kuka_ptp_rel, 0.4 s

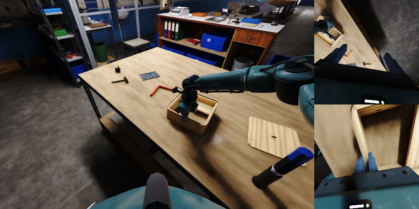R joints 95 17 -126 67 -71 61 -11, 557 -140 63, 0 0 -100, 81 -58 0, 12. L joints 121 20 -90 53 -72 116 -144, 531 175 483, 0 0 -100, 0 100 0, 110. Torso joints 385. Base. Head 0 42. Camera 113 0 560, 74 0 -67, 0 -100 0

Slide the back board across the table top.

R: PTP_REL {A1 0.55, A2 -1.61, A3 0.02, A4 2.14, A5 -0.62, A6 -0.39, A7 3.67}
R: GRIP(0.3)
L: PTP_REL {A1 0.01, A2 0.03, A3 0.01, A4 0.05, A5 0.01, A6 0.00, A7 0.02}
